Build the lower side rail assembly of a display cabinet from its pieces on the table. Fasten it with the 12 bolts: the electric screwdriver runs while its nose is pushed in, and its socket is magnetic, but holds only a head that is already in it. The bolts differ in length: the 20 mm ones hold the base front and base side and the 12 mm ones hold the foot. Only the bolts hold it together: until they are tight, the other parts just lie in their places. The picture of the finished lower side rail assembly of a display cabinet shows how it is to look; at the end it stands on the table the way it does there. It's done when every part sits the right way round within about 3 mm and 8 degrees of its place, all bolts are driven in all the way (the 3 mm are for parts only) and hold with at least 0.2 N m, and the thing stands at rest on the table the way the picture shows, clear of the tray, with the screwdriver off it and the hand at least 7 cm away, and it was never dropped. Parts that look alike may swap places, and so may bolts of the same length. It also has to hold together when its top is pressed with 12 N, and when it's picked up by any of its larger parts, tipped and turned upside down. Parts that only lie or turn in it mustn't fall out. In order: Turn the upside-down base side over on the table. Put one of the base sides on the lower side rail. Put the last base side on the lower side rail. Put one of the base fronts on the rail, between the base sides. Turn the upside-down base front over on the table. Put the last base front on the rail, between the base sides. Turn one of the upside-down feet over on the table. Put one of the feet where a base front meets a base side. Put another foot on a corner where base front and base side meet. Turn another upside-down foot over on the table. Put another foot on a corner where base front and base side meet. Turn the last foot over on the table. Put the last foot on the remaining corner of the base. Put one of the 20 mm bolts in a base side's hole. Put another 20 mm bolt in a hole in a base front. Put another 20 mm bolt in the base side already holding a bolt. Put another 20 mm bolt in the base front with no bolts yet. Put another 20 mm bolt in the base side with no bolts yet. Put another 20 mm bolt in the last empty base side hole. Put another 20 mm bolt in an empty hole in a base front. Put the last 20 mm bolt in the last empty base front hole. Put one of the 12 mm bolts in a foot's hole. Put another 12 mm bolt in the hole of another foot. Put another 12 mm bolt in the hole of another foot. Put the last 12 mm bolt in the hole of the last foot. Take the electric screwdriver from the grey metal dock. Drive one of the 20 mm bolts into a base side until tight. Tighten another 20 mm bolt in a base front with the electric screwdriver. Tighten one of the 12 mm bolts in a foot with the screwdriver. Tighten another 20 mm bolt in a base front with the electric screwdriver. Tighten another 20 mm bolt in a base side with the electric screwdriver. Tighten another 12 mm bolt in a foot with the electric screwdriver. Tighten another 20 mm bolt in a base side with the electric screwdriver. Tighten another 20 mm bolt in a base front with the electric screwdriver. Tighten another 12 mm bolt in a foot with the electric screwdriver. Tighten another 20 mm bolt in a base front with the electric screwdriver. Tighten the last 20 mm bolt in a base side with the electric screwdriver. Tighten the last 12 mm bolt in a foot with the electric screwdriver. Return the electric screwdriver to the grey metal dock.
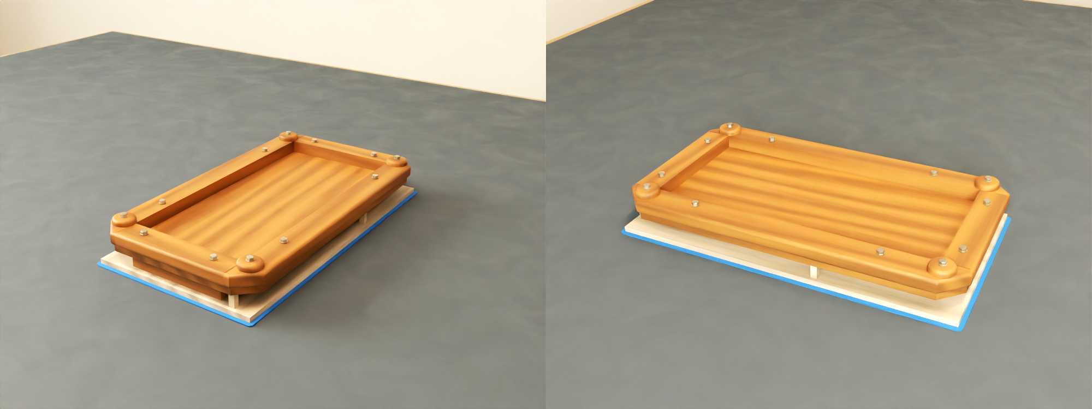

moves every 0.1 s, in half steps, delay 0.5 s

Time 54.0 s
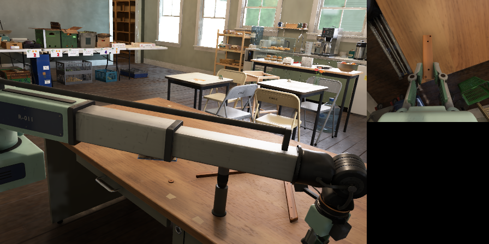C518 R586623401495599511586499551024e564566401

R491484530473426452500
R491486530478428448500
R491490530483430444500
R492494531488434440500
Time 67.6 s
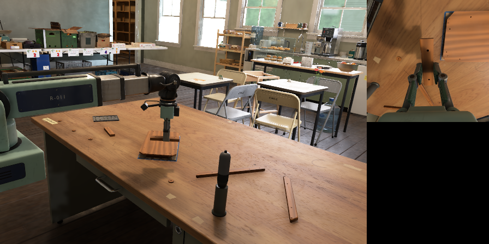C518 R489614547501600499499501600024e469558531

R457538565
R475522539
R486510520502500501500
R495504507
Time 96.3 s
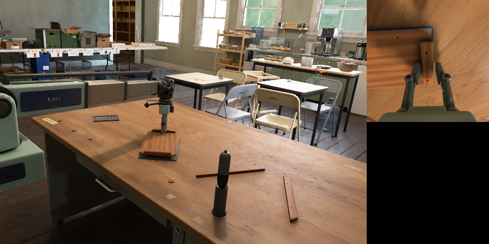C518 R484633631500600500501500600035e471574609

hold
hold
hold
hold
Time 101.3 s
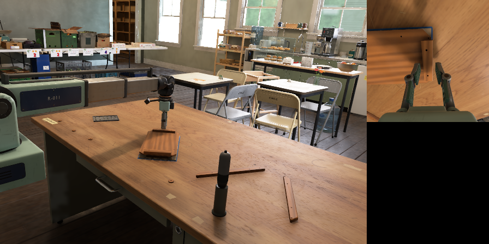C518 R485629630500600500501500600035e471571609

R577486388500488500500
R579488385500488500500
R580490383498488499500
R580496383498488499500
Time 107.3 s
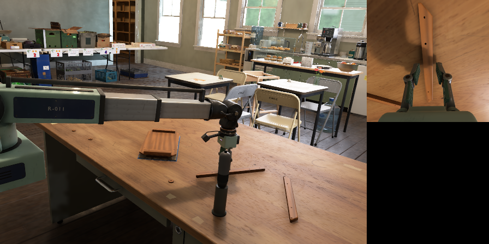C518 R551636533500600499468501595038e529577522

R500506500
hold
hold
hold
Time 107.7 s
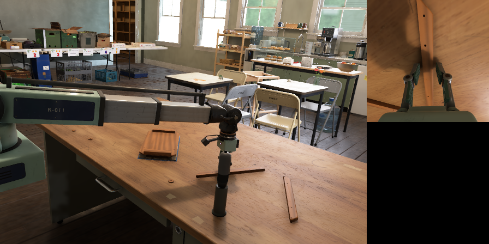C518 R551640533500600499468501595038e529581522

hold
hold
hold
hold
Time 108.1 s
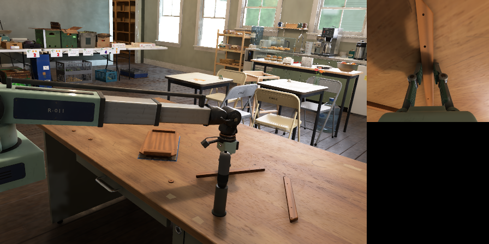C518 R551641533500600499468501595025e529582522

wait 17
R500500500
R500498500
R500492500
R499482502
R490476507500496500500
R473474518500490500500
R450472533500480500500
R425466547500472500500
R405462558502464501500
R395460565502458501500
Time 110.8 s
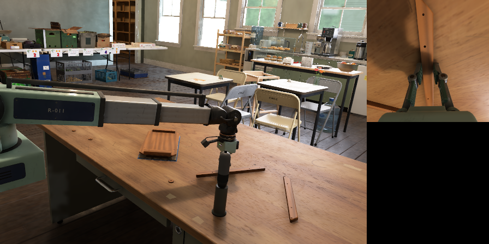C518 R551640533500600499468501595024e529580522

R391458568502456501500
R390458569500456500500
R390456569500456500500
R388458568500456500500
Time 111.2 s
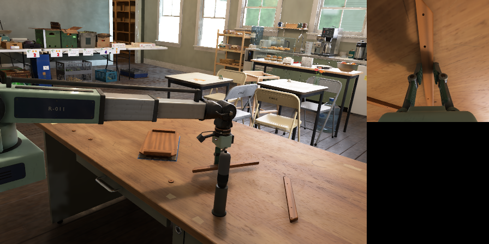C518 R541634539500600499455501589024e519575528

R390460569502456501500
R390466569502456501500
R390476569502456501500
R389490571500456500500
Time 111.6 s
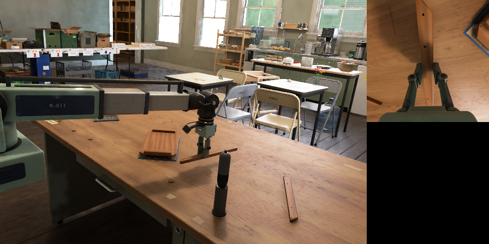C518 R523628550501600499435501576024e503569536

R387504570500456500500
R389514571500454500500
R390520569500454500500
R390522569502454501500
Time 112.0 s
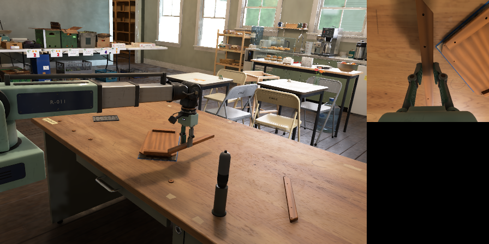C518 R507622559501600500420501560024e487564545

R391522568502456501500
R391522568500456503500
R400522562499460502500
R420528551500468500500
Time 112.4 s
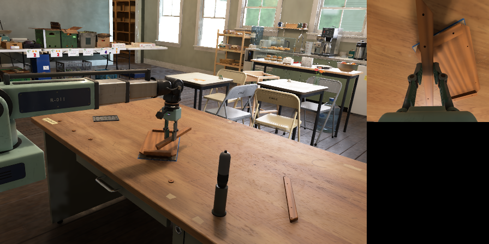C518 R489623570501600499408501538024e470566554

R446530535500478500500
R471530521
R486524510
R495514504
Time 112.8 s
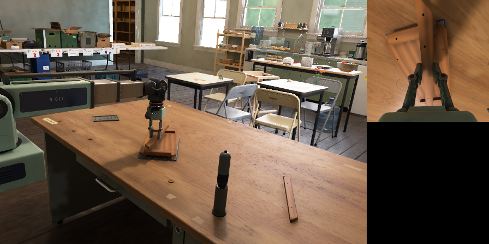C518 R472626581501600500401501514024e456569563

hold
R500502500
hold
hold
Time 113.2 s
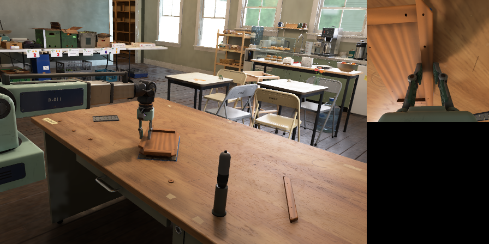C518 R463632587501600499400501502024e450573567

hold
hold
hold
hold
hold
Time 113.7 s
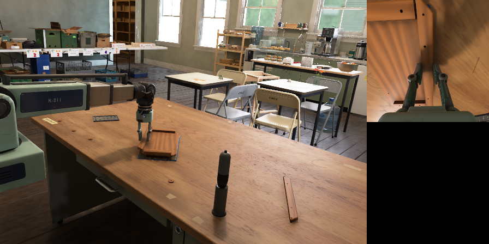C518 R463632587501600500400501502024e449573567

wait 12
R500502500
R503504500
R504508501
R506510499
R506512499
R503510500
R502508501
R500506500
hold
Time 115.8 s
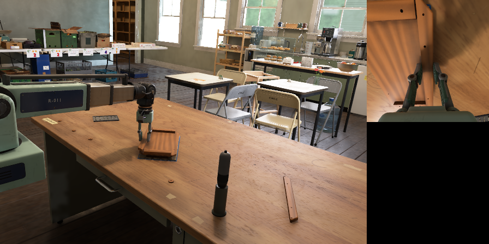C518 R463634587501600500400501502024e450574567

hold
R500502500500500500500
hold
hold
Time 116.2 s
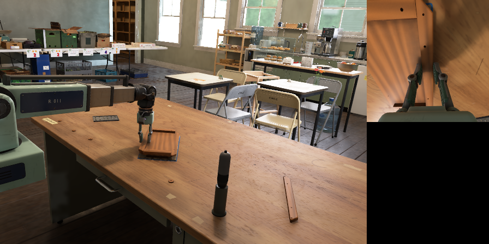C518 R464635587501600500400501502024e450575567

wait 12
R500502500500500500515
R500502500500500500510
hold
hold
hold
hold
hold
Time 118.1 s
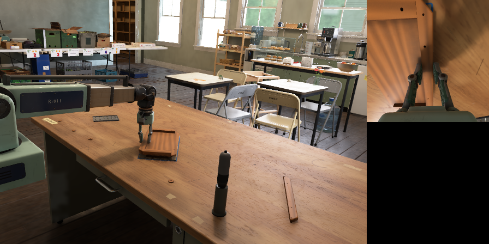C518 R464635587501600500400501502037e450576567

R500498500
R500496500
R500486500
R497476500
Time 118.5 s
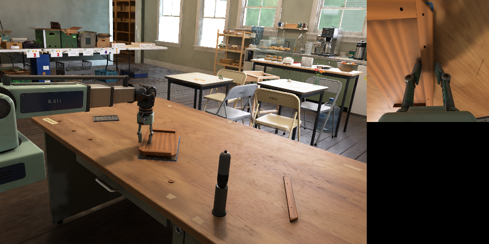C518 R464635587501600500400501502035e450576567

R499472502
R500472500
R502480501
hold
hold
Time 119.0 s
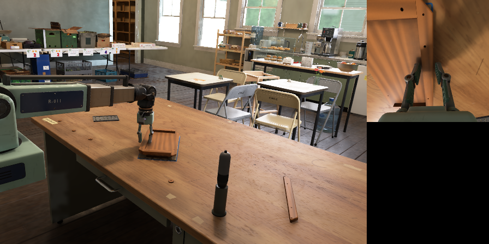C518 R464634587501600500400501502035e450574567

hold
hold
hold
hold
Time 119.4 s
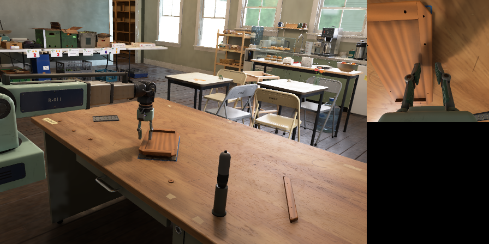C518 R464630587501600500400501502035e450571567

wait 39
R501500498500500500503
R505498496500504500500
R515494489500510500500
R538488473500526500500
R564482457500542500500
R589478443500558500500
R604476436500568500500
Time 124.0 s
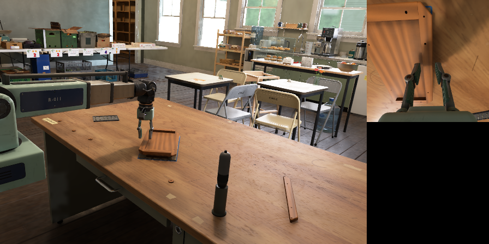C518 R464630587501600500400501502037e450571567

R610476431500574500500
R613476430500576500500
R613478430500578500500
R613482433500578500500
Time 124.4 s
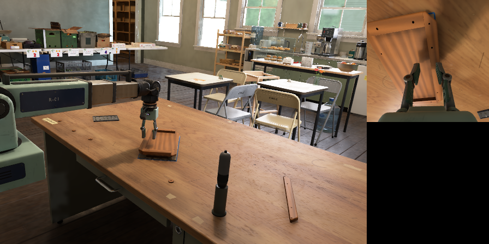C518 R472627581501600500402501521038e458569562

R616488430498576499500
R617496428498576499500
R618504427498576499500
R618510427500578500500
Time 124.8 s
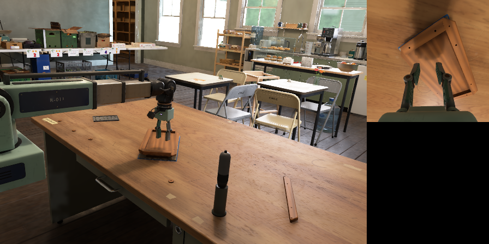C518 R490623571500600500419500559038e473566553

R617512428500578500500
R617512428500578500500
R614512429498576499500
R614512429498576499500
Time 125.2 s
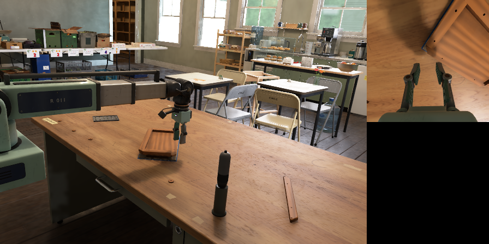C518 R511622559500600500455500590038e490565544

R615512427498578499500
R617510428498578499500
R617510431500578500500
R616510433500576500500
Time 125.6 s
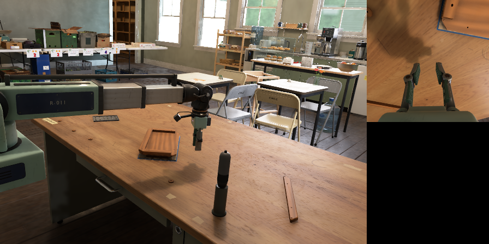C518 R528624549499600500492500600038e507566535

R615510432500578500500
R614510429498578499500
R612510428498578499500
R614510429498576499500
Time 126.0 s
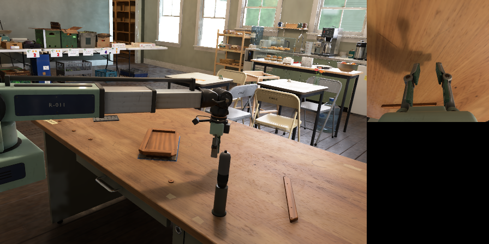C518 R550626536499600500539500592038e525568526

R614508429498576499500
R616508430500576500500
R617510428500578500500
R617514428501578498500
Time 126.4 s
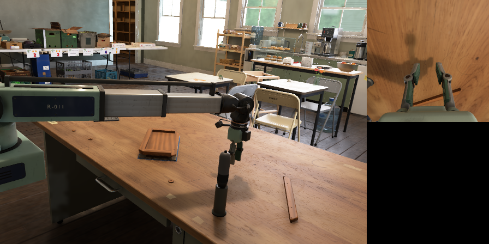C518 R569628525499600500574501567038e542569517

R614514429498578499500
R609514432498574499500
R596518440498564499500
R578522452498552499500
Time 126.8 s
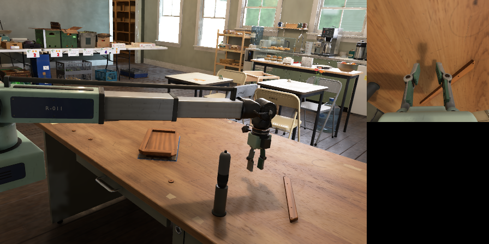C518 R588629513499600500595501530038e560571508

R551524470500534500500
R527524482
R511516491501508498500
hold
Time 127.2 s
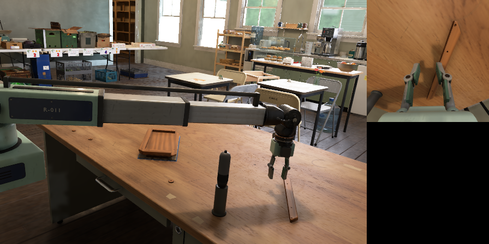C518 R605631502499600500600501491038e578573498

hold
hold
hold
hold
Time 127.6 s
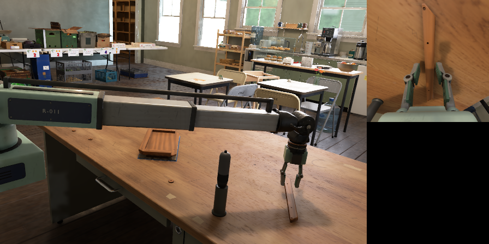C518 R610635499500600500598501479038e584576495

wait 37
R500498500
R500494500
R498480489507500497500
R495462472517500497500
R490446449532500493500
R484436425549500490500
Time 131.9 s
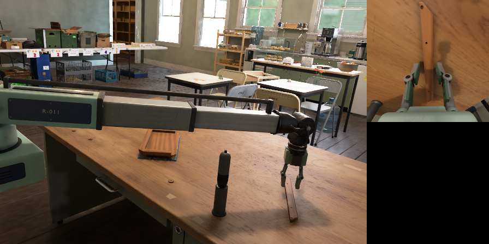C518 R610635499500600501598500479038e584576495

R480442407561500487500
R478456396568500484500
R476486395569502482500
R475518397569502482500
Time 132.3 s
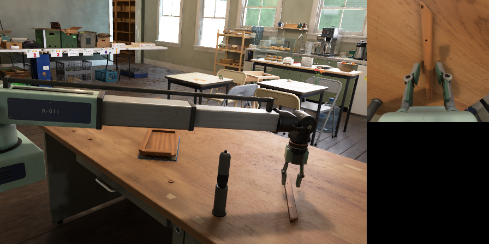C518 R609630496501600508598500479038e582572488

R478544406560502484500
R482562418551500487500
R488560440536500491500
R494550464521500495500
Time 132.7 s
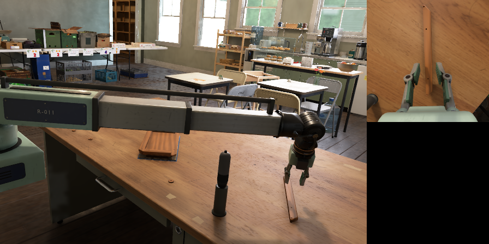C518 R606623480509591541598500479038e575570457

R498532482
hold
hold
hold
